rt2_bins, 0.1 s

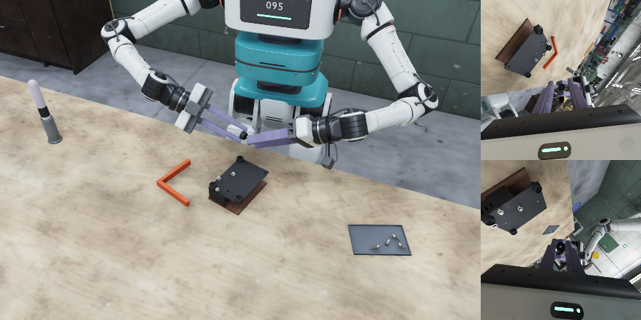R 439 -13 198, 0 92 -40, -63 31 71, 22. L 462 37 200, 1 -91 -41, 63 -31 71, 36. Base. Camera 1271 244 918, -70 -22 -68, -29 96 -1

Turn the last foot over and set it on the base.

0 128 128 128 128 128 128 254 127 125 127 128 128 128 183 128 128 128
